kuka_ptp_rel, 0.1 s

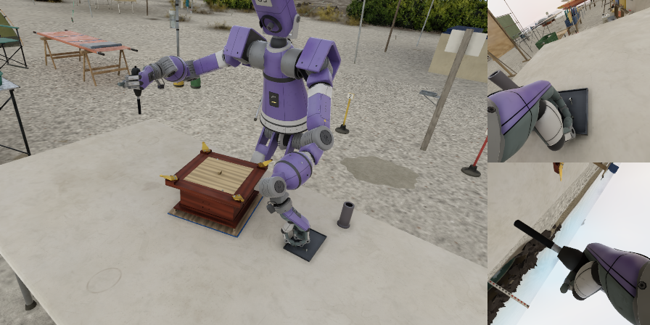R joints 45 61 -19 115 19 -37 -42, 604 -351 389, 84 -54 -10, 53 84 -7, 0, tips 12 51 117, 20 32 117, 7 41 72, -10 39 69. L joints 56 28 -32 52 6 -94 132, 505 429 -1, 16 6 -98, 51 -86 3, 0, tips 18 -40 106, 19 -52 108, 7 -43 71, -10 -40 63. Torso joints 476. Base. Camera 1281 745 763, -71 -51 -49, -61 79 7

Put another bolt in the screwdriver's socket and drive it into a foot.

; hold
